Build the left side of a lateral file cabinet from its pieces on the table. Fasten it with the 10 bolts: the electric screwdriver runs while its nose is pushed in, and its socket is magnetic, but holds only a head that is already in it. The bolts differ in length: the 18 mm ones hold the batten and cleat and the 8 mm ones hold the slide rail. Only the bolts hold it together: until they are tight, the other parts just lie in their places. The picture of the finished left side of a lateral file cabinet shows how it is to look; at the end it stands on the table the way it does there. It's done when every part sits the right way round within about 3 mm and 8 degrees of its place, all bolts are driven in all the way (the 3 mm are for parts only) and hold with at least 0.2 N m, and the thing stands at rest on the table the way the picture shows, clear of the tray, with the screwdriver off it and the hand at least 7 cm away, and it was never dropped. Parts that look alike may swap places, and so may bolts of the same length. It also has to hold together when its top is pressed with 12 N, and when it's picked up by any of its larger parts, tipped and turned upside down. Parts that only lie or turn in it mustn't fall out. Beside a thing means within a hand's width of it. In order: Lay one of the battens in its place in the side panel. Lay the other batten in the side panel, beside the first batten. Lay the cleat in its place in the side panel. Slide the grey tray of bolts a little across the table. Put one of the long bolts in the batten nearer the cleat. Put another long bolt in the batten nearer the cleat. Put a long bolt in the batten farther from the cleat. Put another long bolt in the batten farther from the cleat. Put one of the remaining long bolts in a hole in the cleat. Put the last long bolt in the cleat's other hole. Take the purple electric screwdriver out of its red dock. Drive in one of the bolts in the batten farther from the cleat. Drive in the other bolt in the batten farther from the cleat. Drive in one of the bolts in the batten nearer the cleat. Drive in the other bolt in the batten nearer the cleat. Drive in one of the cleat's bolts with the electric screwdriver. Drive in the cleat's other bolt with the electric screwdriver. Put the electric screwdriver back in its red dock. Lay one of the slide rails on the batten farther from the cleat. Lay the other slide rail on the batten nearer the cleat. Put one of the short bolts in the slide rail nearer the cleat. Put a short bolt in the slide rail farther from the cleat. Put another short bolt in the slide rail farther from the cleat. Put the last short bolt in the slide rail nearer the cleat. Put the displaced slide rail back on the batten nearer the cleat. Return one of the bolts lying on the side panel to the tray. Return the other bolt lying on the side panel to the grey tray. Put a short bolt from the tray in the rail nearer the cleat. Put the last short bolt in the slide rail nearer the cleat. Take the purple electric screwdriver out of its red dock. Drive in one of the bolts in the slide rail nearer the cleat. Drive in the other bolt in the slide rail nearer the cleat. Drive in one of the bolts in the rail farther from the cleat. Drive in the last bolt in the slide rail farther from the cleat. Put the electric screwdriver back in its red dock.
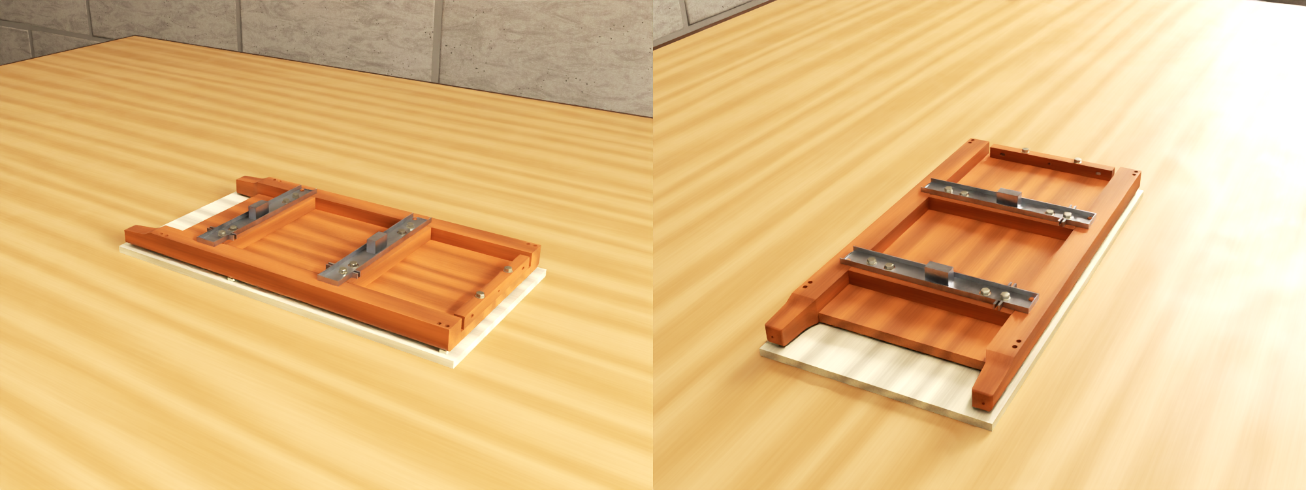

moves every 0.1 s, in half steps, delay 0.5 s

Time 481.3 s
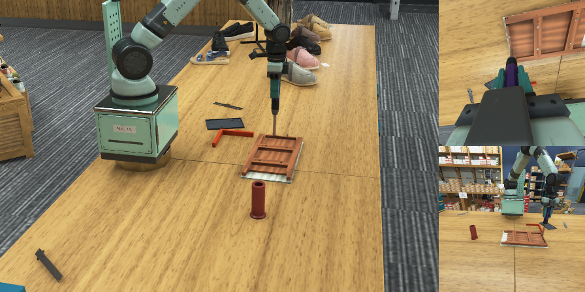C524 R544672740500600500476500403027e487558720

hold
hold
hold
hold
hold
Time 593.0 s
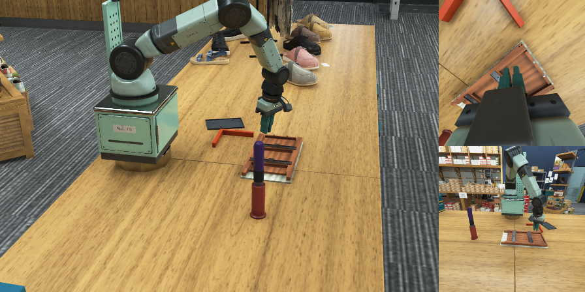C524 R532702734487598517578499563009e505580687

R472500569522564499500
R474500569522564497500
R474502565520564495500
R476504563520562493500e512522548
R478506561520562491500
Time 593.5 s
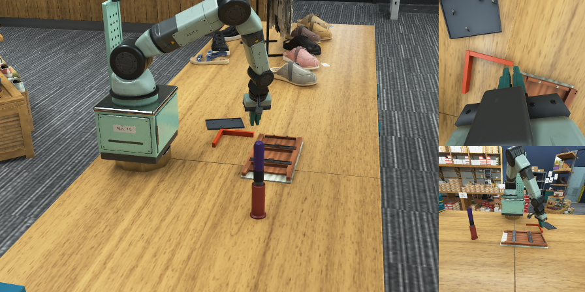C524 R524701752498592540600500505009e504578691

R478506561518564487500
R478506561516566485500
R478508557513564484500e508566604
R476508557511564482500
R476508555509564480500
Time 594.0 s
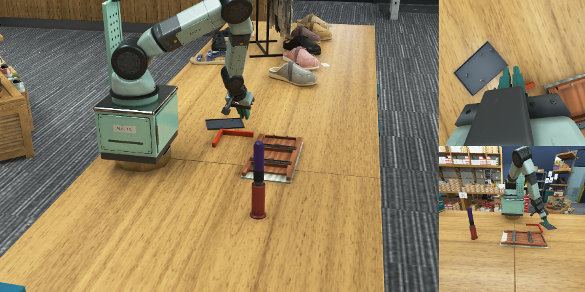C524 R517702770530582549585500447009e506582704

R476510551507558482500e476574611
R479510539505546484500
R485512527502532488500
R492516514500516494500
R498514506500506498500
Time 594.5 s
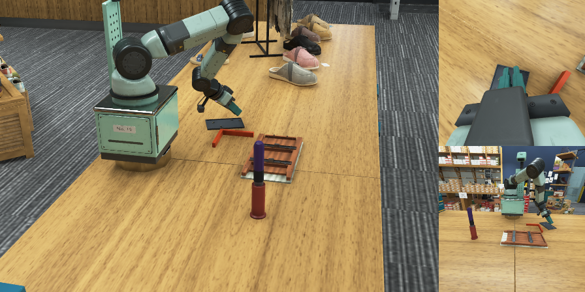C524 R510704785566569528539500408009e506599733

R500508502
hold
hold
hold
R500500500
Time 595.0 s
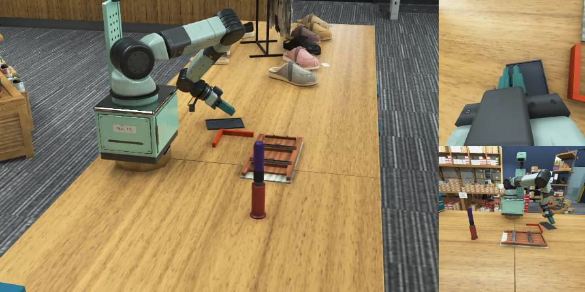C524 R507708791577563511514500401009e501611747

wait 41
R502506500
R504512500
R504514500
R502512500
R500508500
hold
R500502500
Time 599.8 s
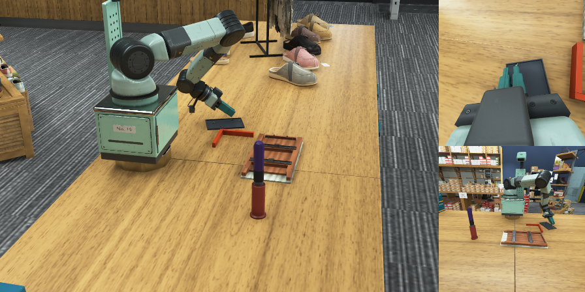C524 R507709791577563511514500401009e501612747

hold
hold
hold
hold
hold
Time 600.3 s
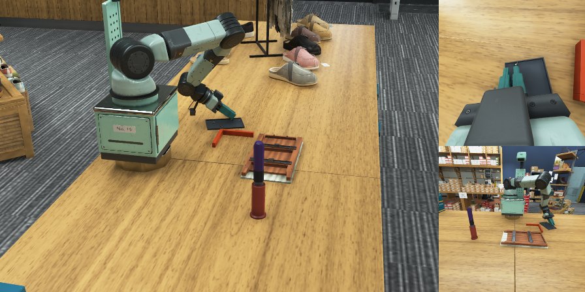C524 R507711792577563511514500401009e501613748

R500502500
R498504500
R498504500
R500504500
R502504500
R500504500
R500504500
R500504500
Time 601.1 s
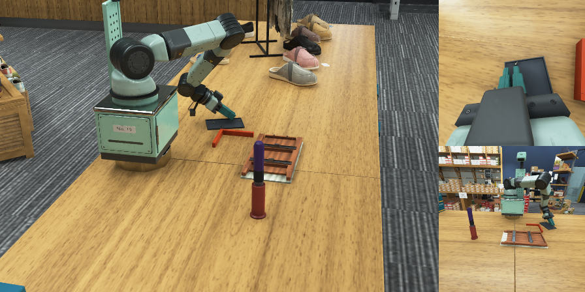C524 R507712792577563511514500401009e501614748

hold
hold
hold
hold
hold
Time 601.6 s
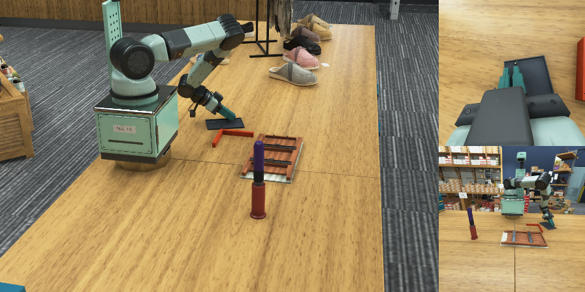C524 R507713791577563511514500401009e501615748

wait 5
R500500500500500500497
hold
hold
hold
hold
R500500500500500500497
hold
hold
R500500500500500500505
hold
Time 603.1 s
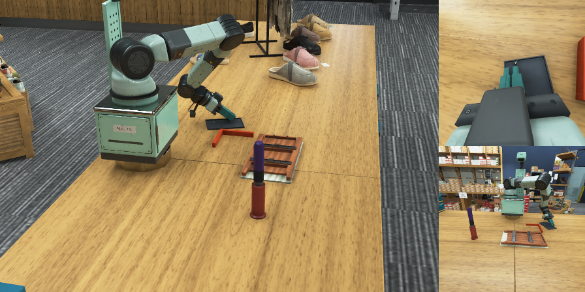C524 R507713791577563511514500401006e501615748

hold
hold
hold
hold
R500496500
R500488500
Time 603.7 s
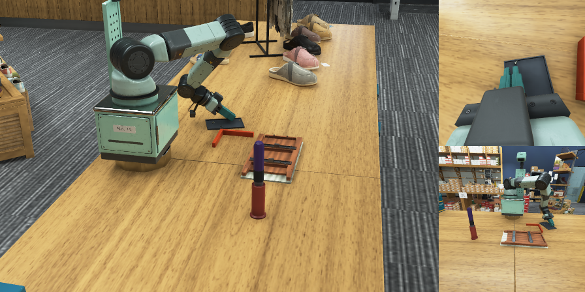C524 R507713791577563511514500401006e501615748

R502478494500498502500
R509470480498490508500e519462459
R517470459497480516500
R524472437495470522500
R527478423493464528500
R529482413489460530500
R531486409485458531500
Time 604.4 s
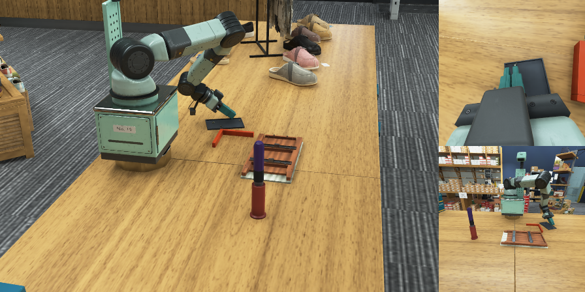C524 R508709789575565513517500401006e503610744

R531488409483456531500e480416395
R533490407479454531500
R533494407477454529500
R533494405475454527500
R533498407473456523500
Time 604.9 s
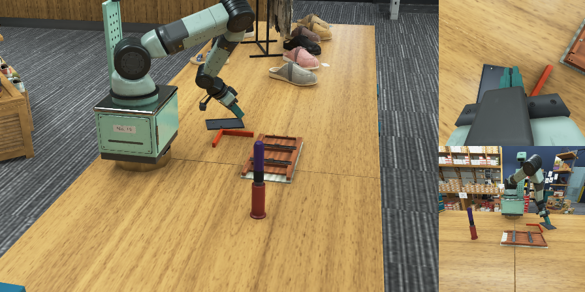C524 R516703769550582527549499413006e507587713

R533502407471456519500
R531504409471456517500
R529506415471458515500
R524514429472466511500
R518518449480476505500
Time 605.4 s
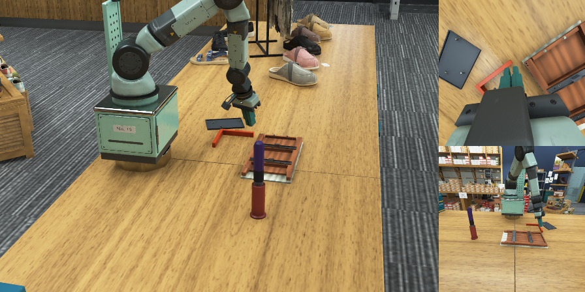C524 R524702743516596521581500442006e497568710

R509520476490488502500
R502516494496496500500
R500510500
hold
hold
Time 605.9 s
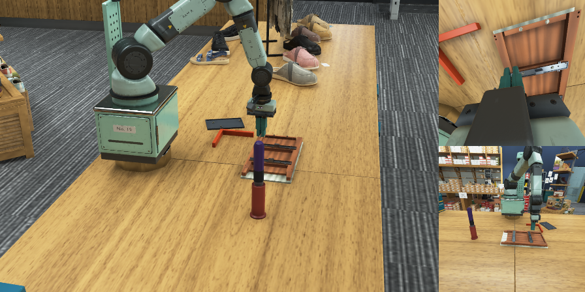C524 R531704723500600500596500473006e497572723

hold
hold
hold
hold
hold
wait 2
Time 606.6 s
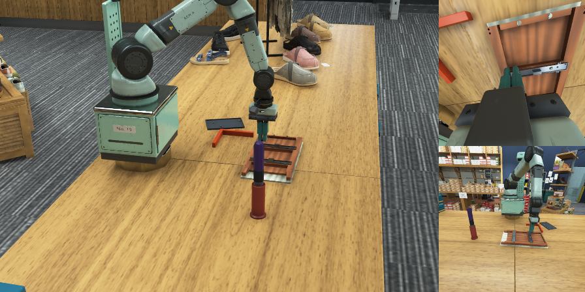C524 R532707722500600499597500474006e498574724

hold
R500502496
R500506492
R500506492
R498506492
R498504494
R500504498
hold
R500502502
R500502502
R500504502
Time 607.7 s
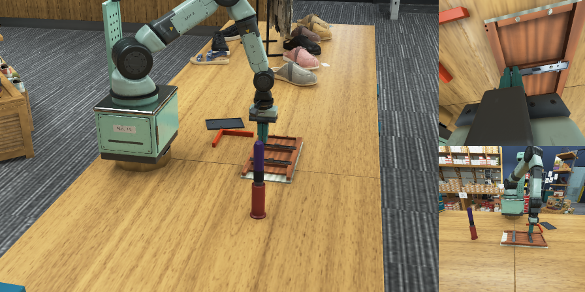C524 R531708720500600499597500474006e499574722

hold
R500502500
R500502500
R500504500
hold
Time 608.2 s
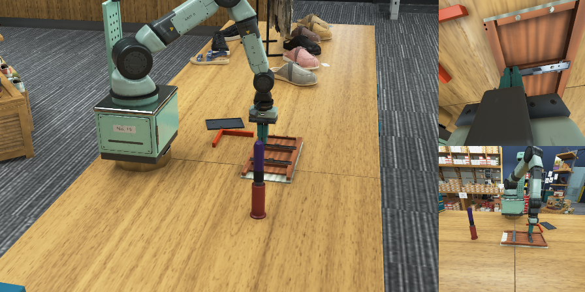C524 R531709720500600499597500474006e499575722

R500500500
hold
hold
hold
hold
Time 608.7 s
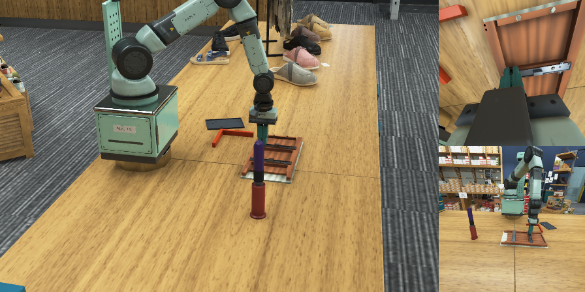C524 R531709720500600499597500474006e499576722

hold
hold
R500500500500500500514
R500500500500500500507
hold
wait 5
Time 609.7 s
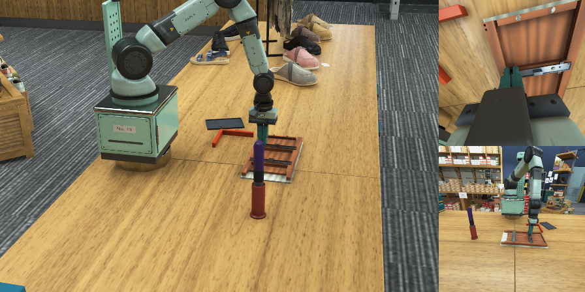C524 R531709720500600499597500474013e499575722

hold
hold
hold
hold
hold
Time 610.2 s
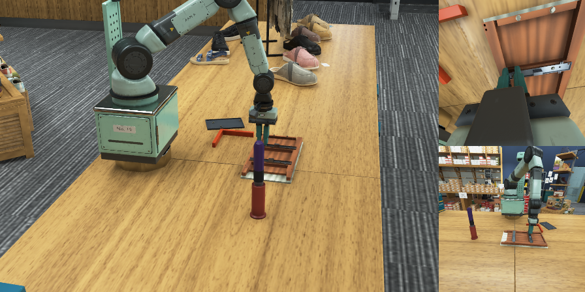C524 R531709720500600499597500474013e499575722

hold
hold
hold
hold
hold
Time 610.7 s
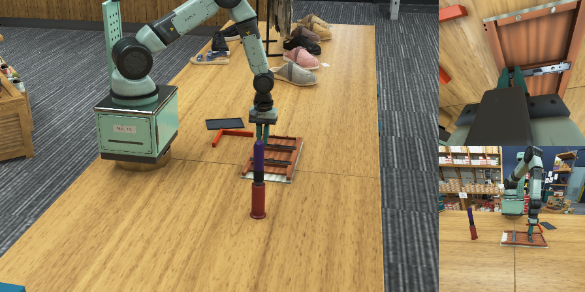C524 R531709720500600499597500474013e499575722

hold
hold
hold
hold
hold
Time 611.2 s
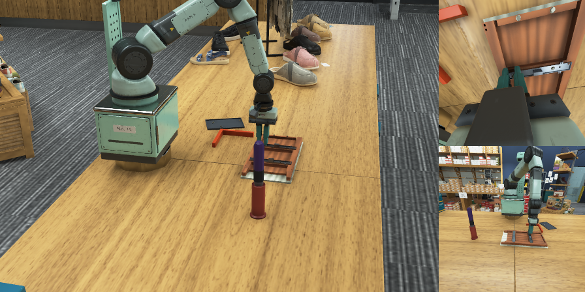C524 R531709720500600499597500474013e499575722

hold
hold
hold
hold
hold
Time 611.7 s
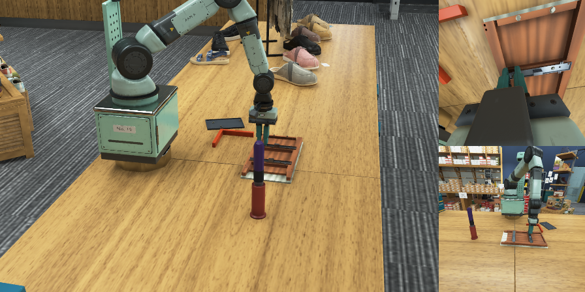C524 R531709720500600499597500474013e499575722

hold
hold
hold
hold
hold
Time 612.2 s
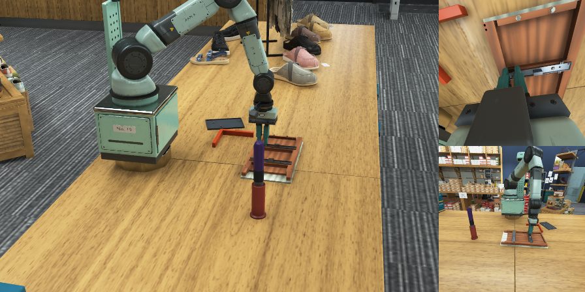C524 R531709720500600499597500474013e499575722

hold
hold
hold
hold
hold
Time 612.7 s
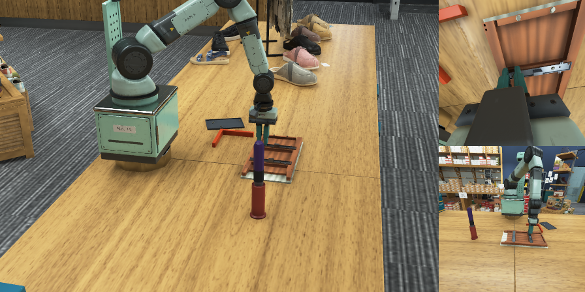C524 R531709720500600499597500474013e499575722

hold
hold
hold
hold
hold
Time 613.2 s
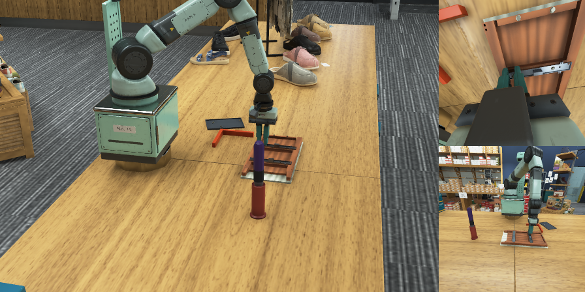C524 R531709720500600499597500474013e499575722

hold
hold
hold
hold
hold
hold
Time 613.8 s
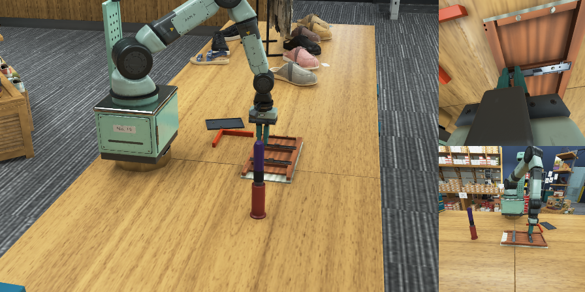C524 R531709720500600499597500474013e499575722

hold
hold
hold
hold
R500496500
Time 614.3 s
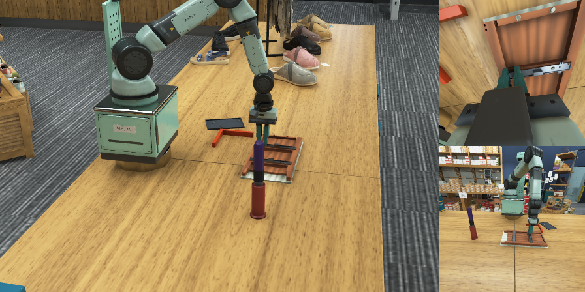C524 R531709720500600499597500474013e499575722

R500488500
R498480512504506500500
R493476532510514498500
R486476557518526493500
R481482577524536489497
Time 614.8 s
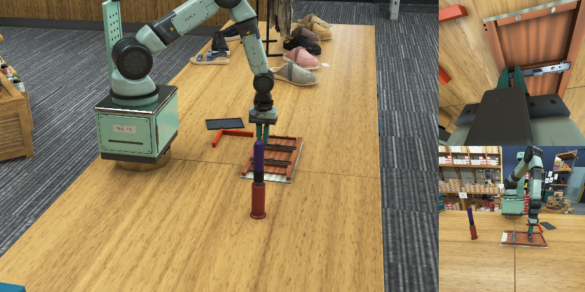C524 R531709720500600499597500474013e499575722

R479490591528540485507
R479494597529544483500
R481494597527546479500
R481496595525546477500
R481498595525544475500
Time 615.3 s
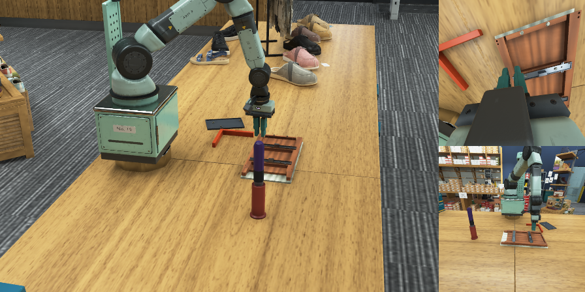C524 R529703732506599510590499457013e496569719

R483500597525546473500e544576494
R483504595521546471500
R483506591517544469500
R483510589515544467500e512584608
R483512585511544468500
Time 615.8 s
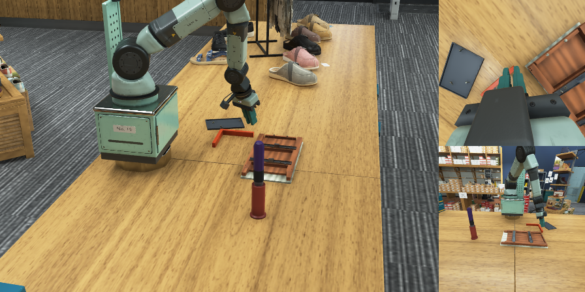C524 R523702758533591526564499423010e503576706

R482514571507538472500
R484516557505530476500
R491516534503518484500
R497516516
R500512504500502498500e500518504
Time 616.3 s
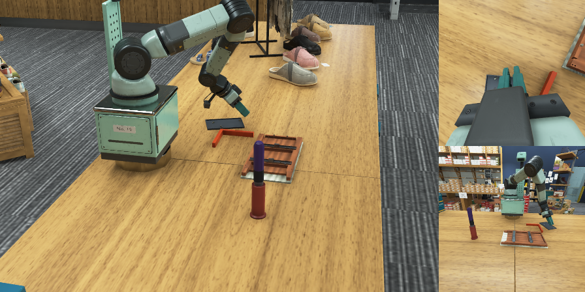C524 R518704782566573518526500404010e507597728

hold
R500504500
hold
hold
hold
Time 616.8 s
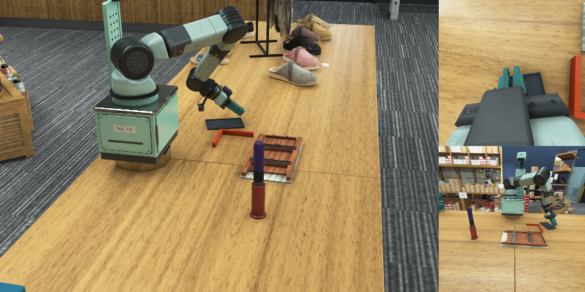C524 R516708790576564509511500401010e503608743

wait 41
R500504500
R500508500
R500512500
R498512500
R498512500
R500510500
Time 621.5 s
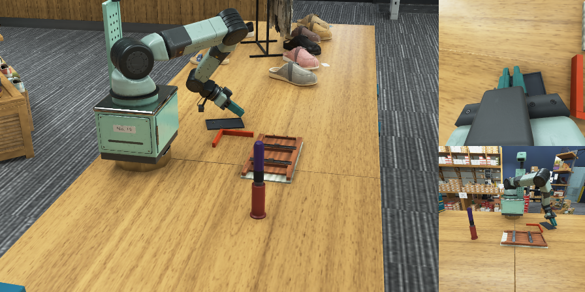C524 R516709790576564509511500401010e503609743

R502508500
R500506500
R500504500
R500504500
R500506500
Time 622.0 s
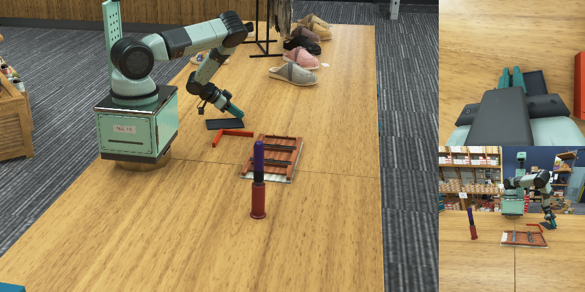C524 R516712790576564509511500401010e503611743

R500506500
R500506500
hold
R500500500
hold
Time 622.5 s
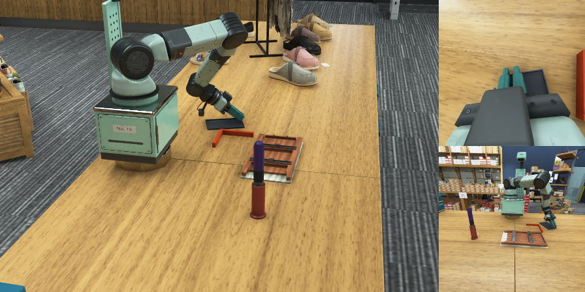C524 R516713790576564509511500401010e503613744

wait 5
R498500500
hold
hold
hold
R500500500500498500497
hold
R500500500500500500500
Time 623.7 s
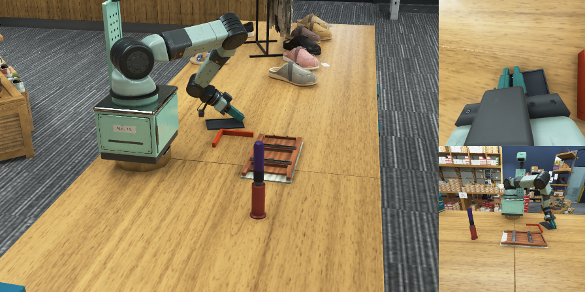C524 R516714790576564509511500401010e503613744

hold
R502500500500500500497
hold
hold
R502500500500500500507
hold
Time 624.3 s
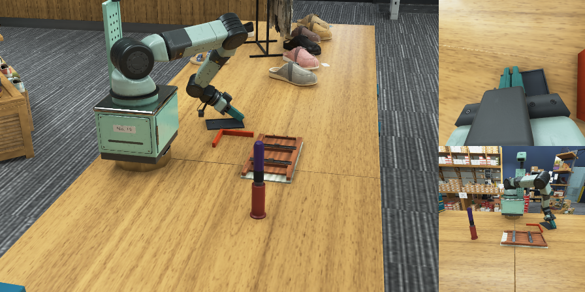C524 R516714790576564509512500401006e503613744

hold
hold
hold
hold
hold
hold
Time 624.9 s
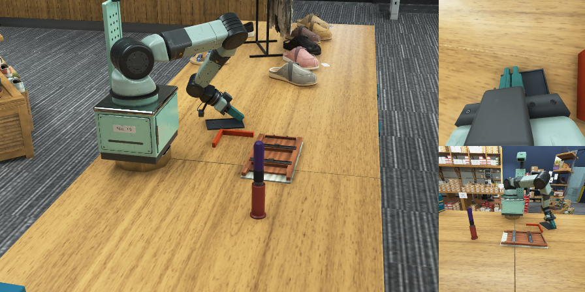C524 R516714790576564509512500401006e503613744

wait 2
R502496500
R502490500
R496484500500490500500
R490482498500474500500
R484488495500458500500
R480494493500448500500
R476504493500450500500e515486463
R478512493500454500500
R486514496500468500500
R496514498
